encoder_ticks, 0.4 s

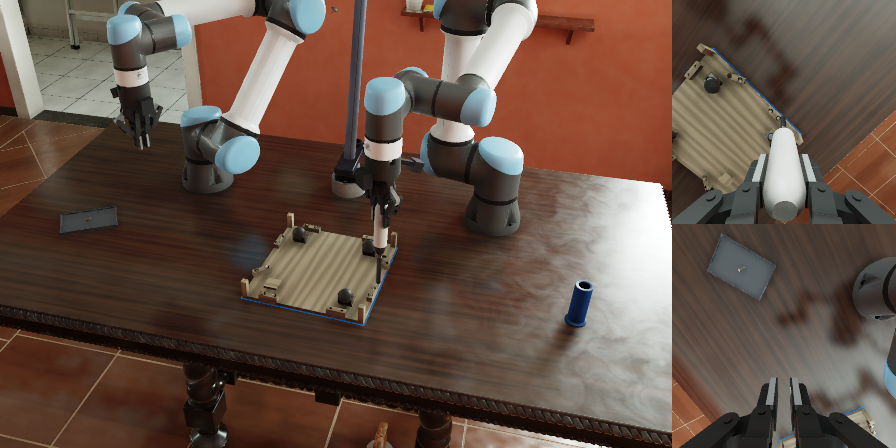R joints -35 -36 125 89 90 -95, 338 -450 276, 0 0 -100, -87 50 0, 11. L joints 13 -1 105 103 91 -35, 488 185 254, -1 1 -100, 75 66 0, 30. Camera 1724 400 1075, -80 -20 -56, -25 97 1
1654,1643,3465,3060,3071,971,11,2197,2035,3242,3225,3078,1644,30

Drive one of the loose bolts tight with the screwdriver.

1652,1643,3465,3059,3070,970,11,2221,2065,3257,3273,3068,1669,20
